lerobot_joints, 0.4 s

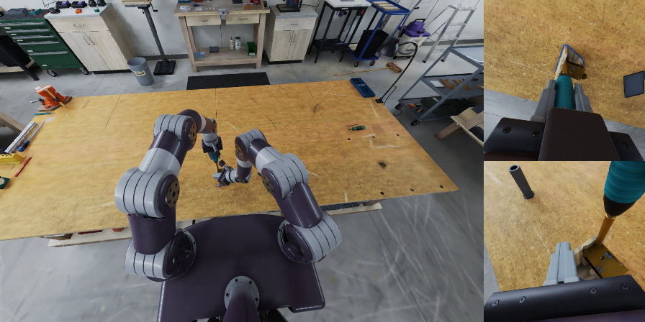R joints -24 62 33 84 142 50 0, 448 97 129, 37 68 -63, 88 -48 0, 0. L joints -13 38 40 61 0 42 21, 514 87 237, 0 0 -100, 14 -99 0, 30. Torso joints 849. Base. Camera 9 -7 951, 54 -5 -84, -10 -99 0
{"right_j1.pos": -23.7, "right_j2.pos": 61.6, "right_j3.pos": 33.2, "right_j4.pos": 84.4, "right_j5.pos": 142.4, "right_j6.pos": 50.4, "right_j7.pos": 0.4, "right_grip.pos": 0, "left_j1.pos": -12.7, "left_j2.pos": 37.6, "left_j3.pos": 39.7, "left_j4.pos": 60.9, "left_j5.pos": -0.3, "left_j6.pos": 41.9, "left_j7.pos": 20.8, "left_grip.pos": 32, "t1.pos": 848.7, "forward.pos": 0.0, "left.pos": 0.0, "turn_left.pos": 0.0}

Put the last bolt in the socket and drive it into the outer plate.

{"right_j1.pos": -23.9, "right_j2.pos": 58.8, "right_j3.pos": 42.5, "right_j4.pos": 75.5, "right_j5.pos": 141.0, "right_j6.pos": 47.8, "right_j7.pos": 2.6, "right_grip.pos": 0, "left_j1.pos": -12.6, "left_j2.pos": 40.2, "left_j3.pos": 36.8, "left_j4.pos": 63.3, "left_j5.pos": -0.5, "left_j6.pos": 39.4, "left_j7.pos": 20.6, "left_grip.pos": 0, "t1.pos": 854.5, "forward.pos": 0.0, "left.pos": 0.1, "turn_left.pos": 0.0}
